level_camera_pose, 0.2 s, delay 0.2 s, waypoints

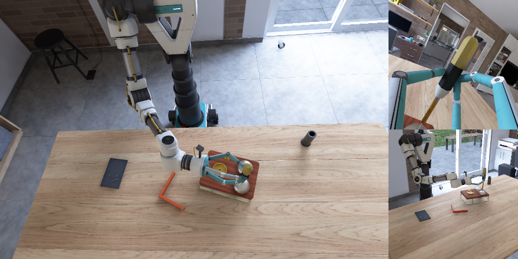R 113 798 261, 95 -9 -29, -28 5 -96, 19, tips 0 -23 198, 3 12 195, -4 12 195. Base. Camera 1808, -8 86 50, 100 9 0
R528700315595491471472505404019t500500500i500500500m500500500 B500500500

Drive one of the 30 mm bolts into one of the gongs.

R528700315595491471472504404019t500532488i479479487m521479487
